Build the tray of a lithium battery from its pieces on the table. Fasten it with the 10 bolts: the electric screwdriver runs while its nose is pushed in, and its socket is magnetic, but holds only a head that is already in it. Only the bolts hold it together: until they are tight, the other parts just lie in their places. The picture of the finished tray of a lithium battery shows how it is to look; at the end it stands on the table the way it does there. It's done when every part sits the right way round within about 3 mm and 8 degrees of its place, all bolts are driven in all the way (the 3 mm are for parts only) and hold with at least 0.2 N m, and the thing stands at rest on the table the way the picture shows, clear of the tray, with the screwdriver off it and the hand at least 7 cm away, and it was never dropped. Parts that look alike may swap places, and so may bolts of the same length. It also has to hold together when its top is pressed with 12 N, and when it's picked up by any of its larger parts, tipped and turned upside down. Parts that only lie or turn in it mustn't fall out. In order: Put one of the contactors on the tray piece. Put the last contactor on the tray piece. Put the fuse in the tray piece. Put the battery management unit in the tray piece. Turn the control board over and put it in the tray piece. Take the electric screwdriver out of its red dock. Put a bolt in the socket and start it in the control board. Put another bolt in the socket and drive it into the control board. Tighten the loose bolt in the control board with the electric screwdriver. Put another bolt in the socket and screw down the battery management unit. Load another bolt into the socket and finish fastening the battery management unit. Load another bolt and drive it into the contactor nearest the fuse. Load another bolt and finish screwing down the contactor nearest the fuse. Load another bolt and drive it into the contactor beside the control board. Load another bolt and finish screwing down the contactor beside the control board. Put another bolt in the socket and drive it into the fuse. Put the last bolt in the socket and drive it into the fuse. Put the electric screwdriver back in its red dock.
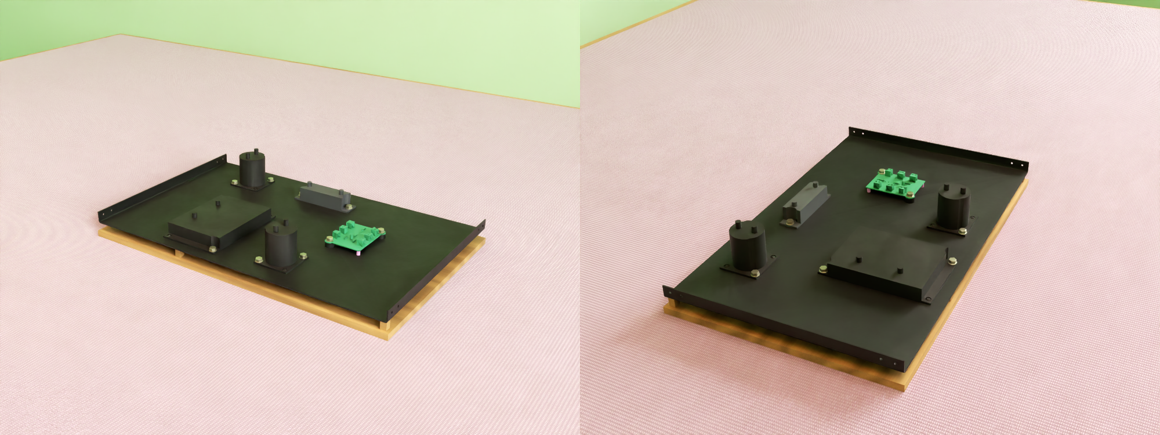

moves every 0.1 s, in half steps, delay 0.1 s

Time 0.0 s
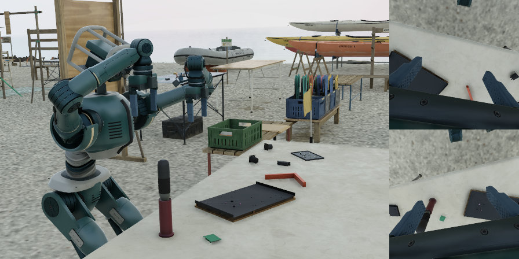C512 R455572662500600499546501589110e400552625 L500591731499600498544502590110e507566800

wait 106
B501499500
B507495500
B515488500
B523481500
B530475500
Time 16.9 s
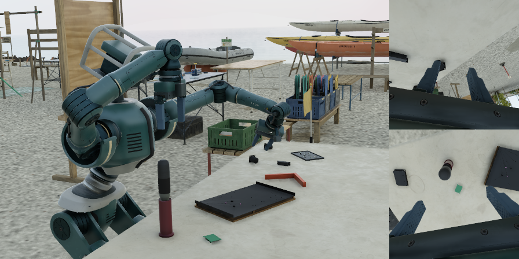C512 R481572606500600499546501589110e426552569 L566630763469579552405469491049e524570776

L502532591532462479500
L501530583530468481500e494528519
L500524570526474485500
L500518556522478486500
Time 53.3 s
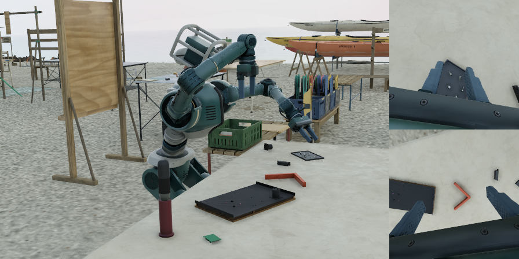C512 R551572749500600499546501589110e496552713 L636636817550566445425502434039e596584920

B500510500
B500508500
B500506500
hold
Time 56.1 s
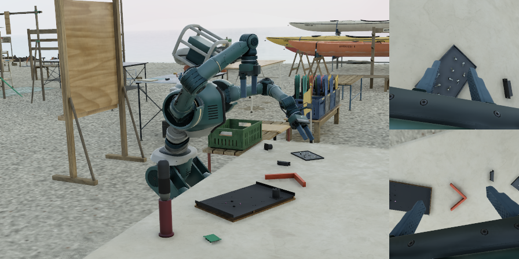C512 R553572754500600499546501589110e498552717 L632638827535574443436475427049e594585931

L442506552487468579500
L442506552495466582500
L442506552501466581500
L440506552507466581500
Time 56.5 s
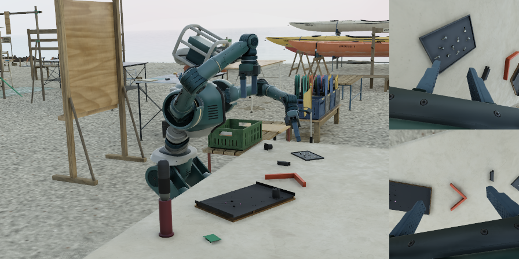C512 R553572754500600499546501589110e498552717 L620639838506581441478444420049e587587939

L442504554511466580500
L442504556517466580500e484498514
L442504556524468577500
L446504550526472571500
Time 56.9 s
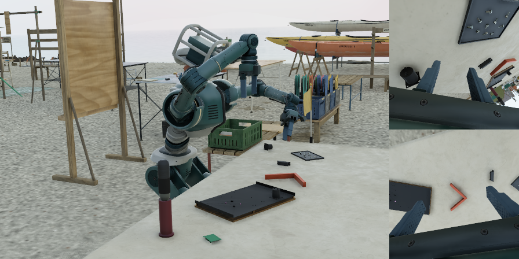C512 R553572754500600499546501589110e498551717 L608640849474579444530452418049e583588944

L453504545527476563500
L462502538525482551500
L471500529518486538500
L482500520513490526500
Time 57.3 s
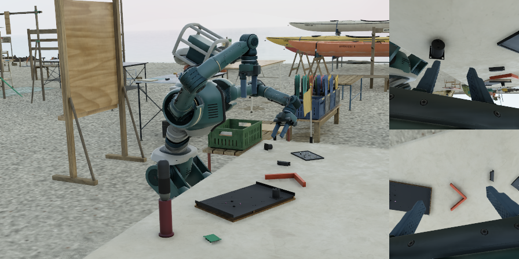C512 R553572754500600499546501589110e498551717 L598640859449571451560488421049e581588946

L489500513508496515500
hold
L498502500502500502500
hold
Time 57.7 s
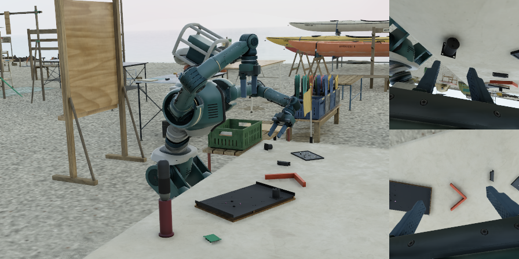C512 R553572754500600499546501589110e498551717 L595640862443567453564501423049e580589946

L502500500
hold
hold
hold
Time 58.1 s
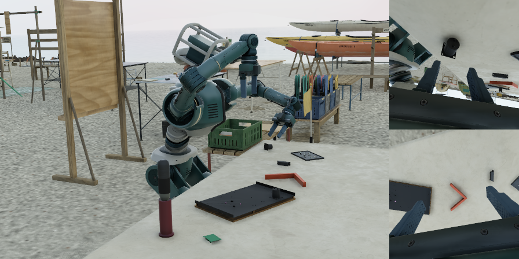C512 R553572754500600499546501589110e498551717 L595640862442567453564501423049e581589946

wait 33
L498502500500502500500
L496506500500504500500
L492514499500508500500
L488522501500514500500
L484528498500516500500
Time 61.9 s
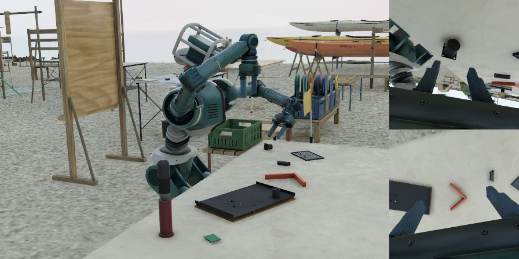C512 R553572754500600499546501589110e498551717 L594642862441567455562501422049e581589945

L484532498500516500500
L484532496500514500500
L485528494500512500500
L487524495
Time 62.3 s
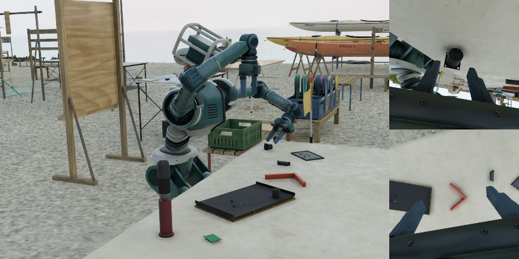C512 R553572754500600499546501589110e498551717 L591648861436567462553502415049e585590942

L489520495
L490516495
L492514495
L494510497
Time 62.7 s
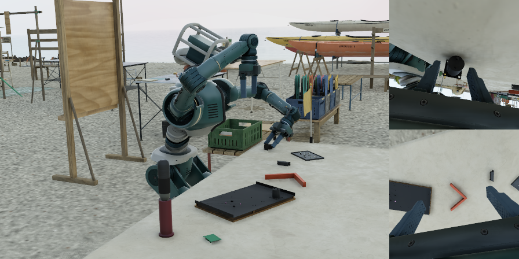C512 R553572754500600499546501589110e498551717 L588652860435567463550501414049e586591941

L496506500
L500504500
L500502500
hold
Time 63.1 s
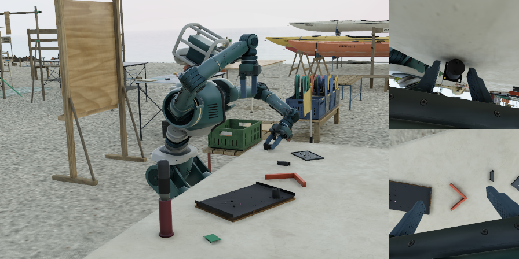C512 R553572754500600499546501589110e498551717 L588654860435567463550501414049e586592941

L500500500500500500460
L500500500500500500460
L500500500500500500460
L500500500500500500464
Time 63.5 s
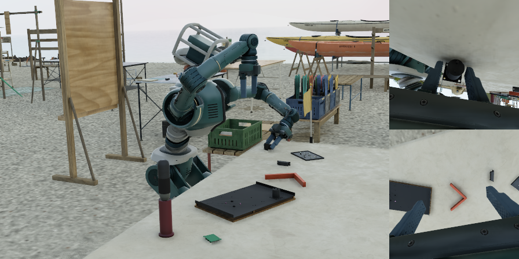C512 R553572754500600499546501589110e498551717 L588654860435567463550501414036e586592941

hold
hold
L500498500
L500494500
L502486500
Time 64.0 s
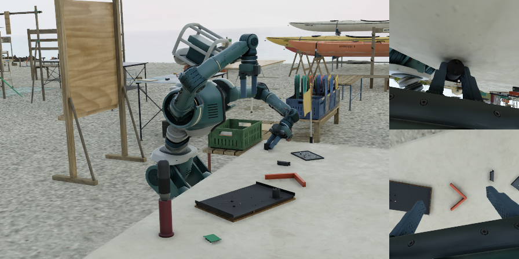C512 R553572754500600499546501589110e498551717 L588654860435567463550501414026e586592941

L502468500
L500448500
L498430500
L498424500
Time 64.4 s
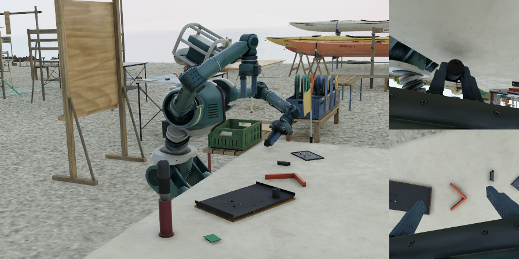C512 R553572754500600499546501589110e498551717 L588648860435567463550501414026e585590942

L500436500
L500458498
L500480498
hold
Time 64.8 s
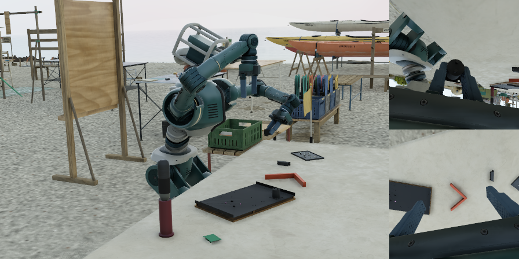C512 R553572754500600499546501589110e498551717 L588635860436567463551501414026e583588944

hold
hold
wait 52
R500500500500500500474
R502504502500502500500
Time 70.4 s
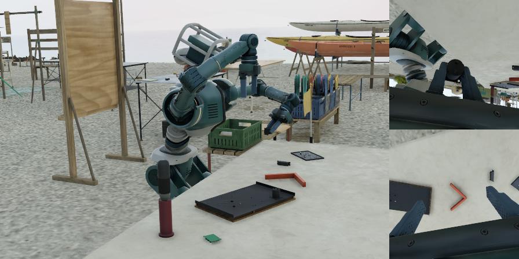C512 R553572754500600499546501589110e498551717 L588634859435567463550501414026e583588943

R506510505500506500500e498494502
R513520509500514500500
R520528516500522500500
R528544521500532500500
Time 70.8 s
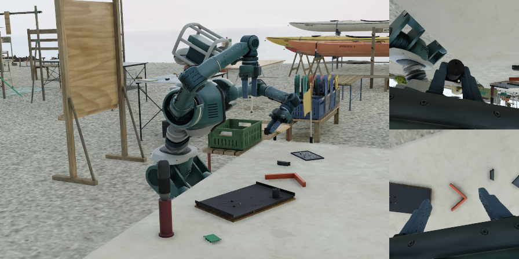C512 R555574755500600499550501587084e498550717 L588634859435567463550501414026e583588943

R535554526500540500500
R541566533500548500500e529500511
R546574537500554500500
R550578540500558498500
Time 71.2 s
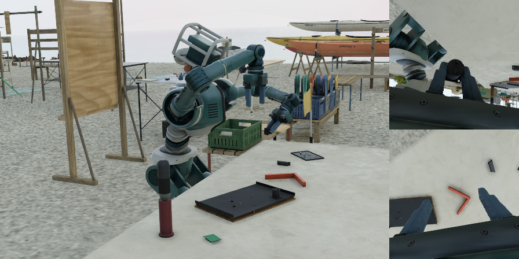C512 R563587761499600498575502566084e505551719 L588634859435567463550501414026e583588943

R552580540500560498500
R550582540500560500500e552504522
R550584542500560500500
R550582542500560498500
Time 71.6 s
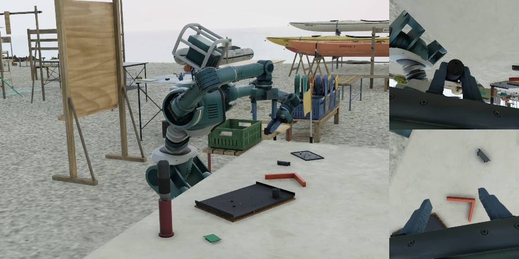C512 R572602769498600499594502533084e513552723 L588634859435567463550501414026e583588943

R552582542500560498500
R552582540500560498500e560514537
R552580540500558498500
R550574538500556498500
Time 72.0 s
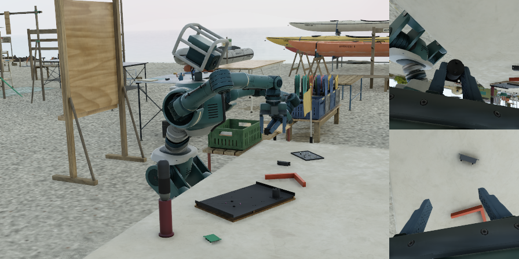C512 R583619777498600499600502490084e526554729 L588634859435567463550501414026e583588943

R546568535502552498500
R539558530500544498500
R530546523500534500500
R522532517500524500500
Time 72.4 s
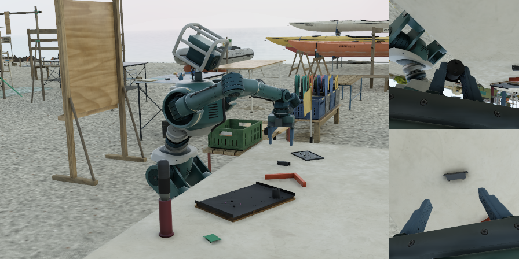C512 R593633784498600500589502455084e537559737 L588634859435567463550501414026e583588943

R515522510500516498500
R508512505500510498500
hold
hold
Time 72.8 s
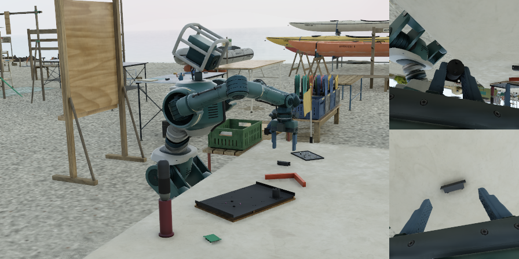C512 R596639787498600500582502443084e541562741 L588634859435567463550501414026e583588943

hold
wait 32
R500504500500498500500
R500510502
R500520502500496500500
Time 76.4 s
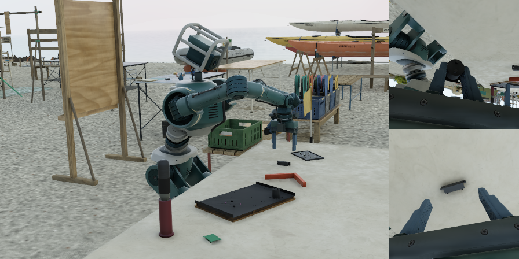C512 R596639787498600500582502443084e541562740 L588634859435567463550501414026e583588943

R500526502500494500500
R500534500500494500500e508512503
R500538500500494500500
R500540502500494500500
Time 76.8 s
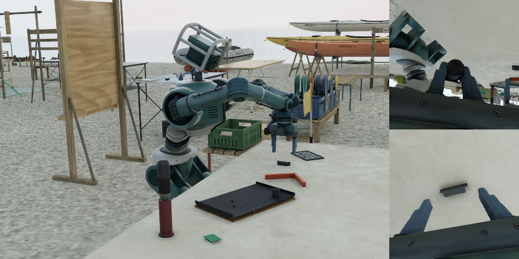C512 R596644787498600500584502446084e542564741 L588634859435567463550501414026e583588943

R500536502
R500532502500498500500
R500526500
R500522500
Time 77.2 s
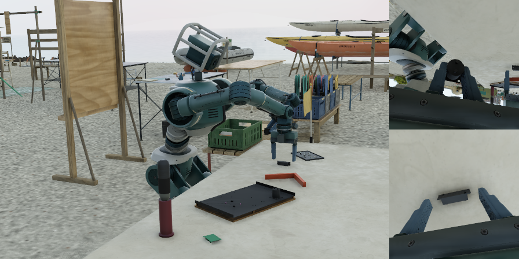C512 R596652788498600500586502449084e544568741 L588634859435567463550501414026e583588943

R500518500
R500512500
R500506500
hold
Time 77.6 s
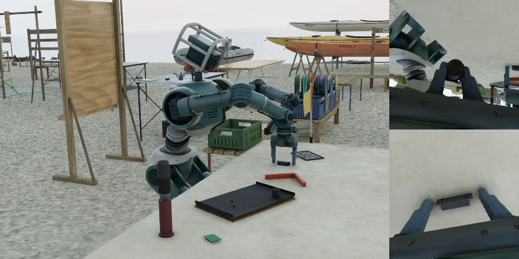C512 R596656788498600500586502449084e545570742 L588634859435567463550501414026e583588943

hold
R500500500500500500460
R500500500500500500460
R500500500500500500460
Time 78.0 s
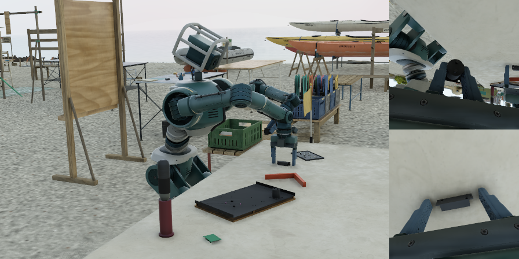C512 R596656788498600500586502449081e545570742 L588634859435567463550501414026e583588943

R500500500500500500460
R500500500500500500460
R500500500500500500490
R500500500500500500490
R500496500500500500490
R500490500
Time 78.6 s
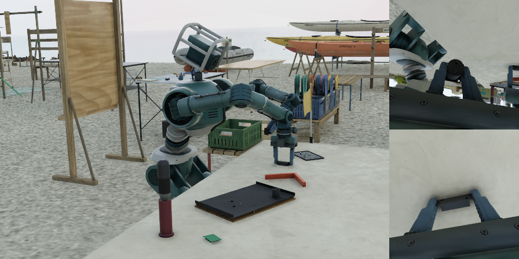C512 R596656788498600500586502449062e545570742 L588634859435567463550501414026e583588943

R500472500
R500454500
R500434500
R498422500e482458498
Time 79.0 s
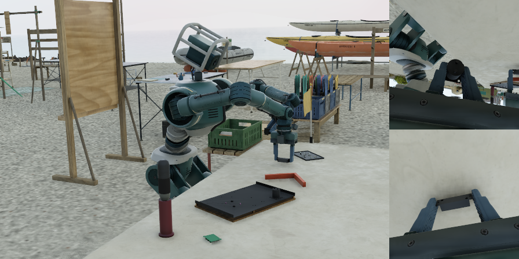C512 R596651788498600500586501449062e543568741 L588634859435567463550501414026e583588943

R500430500
R500452500
R502476500
hold
